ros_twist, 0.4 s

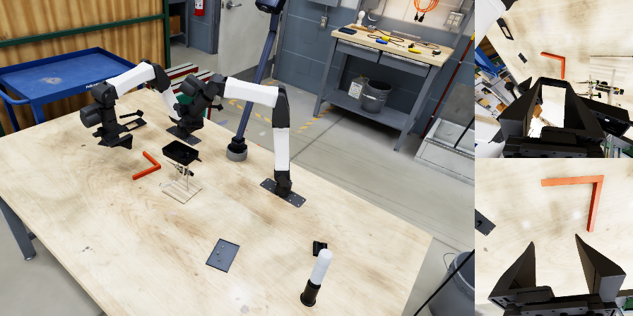R 398 -296 115, -4 1 -100, -2 100 1, 75. L 235 -79 229, 17 -55 -82, 36 81 -46, 48. Camera 1019 725 921, -65 -46 -60, -63 77 9

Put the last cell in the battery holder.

right_twist: {linear: {x: 0.000, y: 0.000, z: 0.000}, angular: {x: 0.00, y: 0.00, z: 0.00}}
right_gripper: {position: 0.075}
left_twist: {linear: {x: 0.131, y: 0.130, z: 0.130}, angular: {x: -0.31, y: -0.10, z: 0.35}}
left_gripper: {position: 0.043}
